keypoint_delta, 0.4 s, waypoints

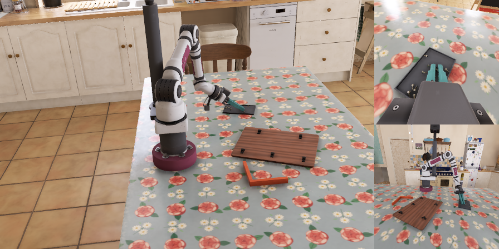R 205 802 1699, 78 61 14, 18 0 -98, 6. Camera 819, -3 46 89, 100 7 0

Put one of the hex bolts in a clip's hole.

R500492499502501495500501506
